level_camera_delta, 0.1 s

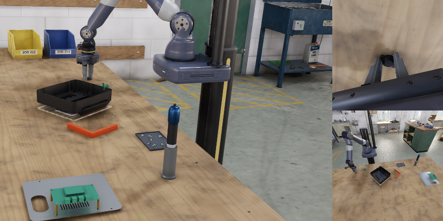R -343 651 2253, 0 100 0, 58 0 81, 27. Base. Camera 664, 3 33 94, 100 -8 0

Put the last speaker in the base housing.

R500499500500500500473 B500500500
